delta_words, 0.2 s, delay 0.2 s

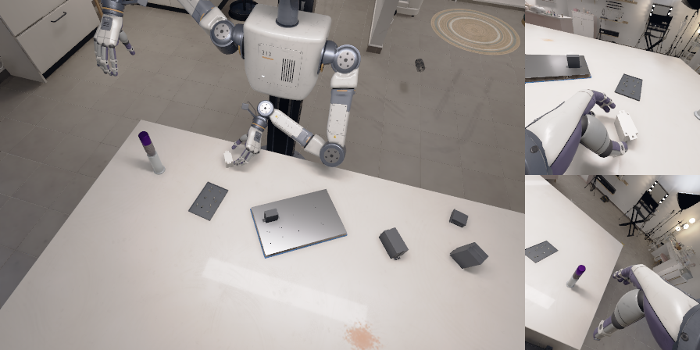R -456 615 872, 0 100 0, -29 0 -96, 96, tips 15 -12 123, 21 106 124, 4 106 125, -13 107 122, -28 104 102. L -92 974 763, -70 70 -15, -21 0 98, 69, tips 15 -5 124, 23 -89 125, 6 -89 126, -10 -41 66, -21 -39 59. Base. Camera 1784, 2 83 56, 100 -2 0

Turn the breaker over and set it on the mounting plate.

R right 0 L left 13 down 15 near 1 tipaway 0 open 1t500500500i500500500m500500500r500500500l500500500 B500500500
